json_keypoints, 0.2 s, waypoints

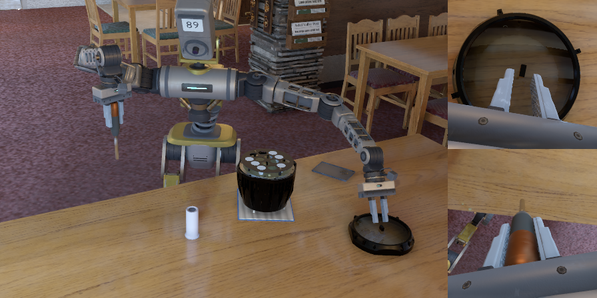R 512 -210 358, 1 0 -100, 77 -64 1, 31. L 514 650 59, 55 15 -82, 27 -96 0, 24. Base. Camera 1972 222 991, -90 -6 -44, -7 100 2
{"right": {"points": [510.9, -210.3, 477.7, 492.4, -194.3, 357.5, 531.3, -226.7, 357.9]}, "left": {"points": [448.4, 631.5, 157.8, 520.0, 628.3, 59.0, 508.1, 670.8, 58.9]}, "base": [0.0, 0.0, 0.000]}

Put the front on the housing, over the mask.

{"right": {"points": [510.7, -210.3, 478.5, 504.0, -204.0, 358.5, 519.4, -216.9, 358.6]}, "left": {"points": [454.4, 632.2, 147.7, 526.0, 628.9, 49.0, 514.2, 671.4, 48.9]}}
